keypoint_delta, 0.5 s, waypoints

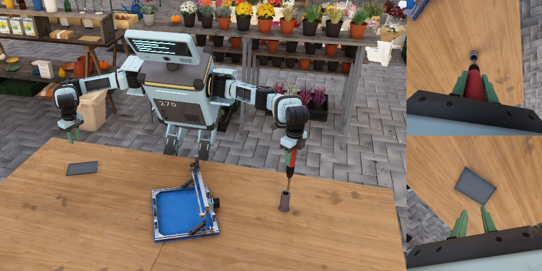R -643 1029 1637, 0 100 0, -59 0 -81, 30. L 336 931 1302, 0 100 1, 72 0 69, 31. Base. Camera 1190, -1 53 85, 100 2 0

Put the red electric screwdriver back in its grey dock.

R500500500 L494518504479499478523499521 B500500500
